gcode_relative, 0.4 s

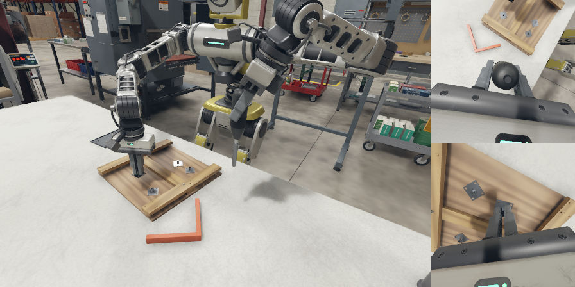R 517 3 58, 0 0 -100, 53 -85 0, 7. L 440 297 305, 11 -41 -90, -97 -25 0, 36. Base. Camera 857 522 481, -73 -49 -48, -58 82 4

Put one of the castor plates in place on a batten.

T1 G91 G1 X10.5 Y-33.8 Z20.4 A0.0 B-0.2 C21.6 S0.0
T2 G91 G1 X0.4 Y0.0 Z-0.2 A0.0 B0.0 C0.0 S25.8
